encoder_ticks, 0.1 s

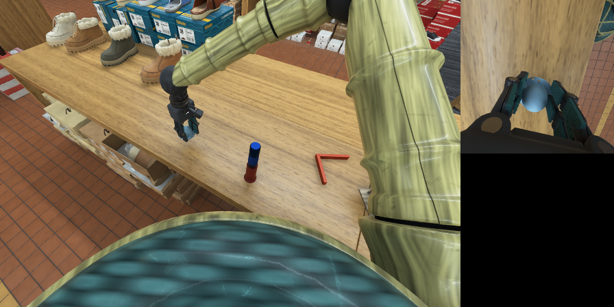R joints 115 0 56 98 -65 -56 -148, 640 203 82, 0 -1 -100, -77 64 0, 45. Torso joints 576. Base. Camera 123 4 655, 59 3 -81, 6 -100 0
3360,2051,2684,3159,1313,1407,362,45,576,0,0,2048

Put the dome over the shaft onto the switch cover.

3368,2053,2690,3159,1323,1398,358,30,576,0,0,2048
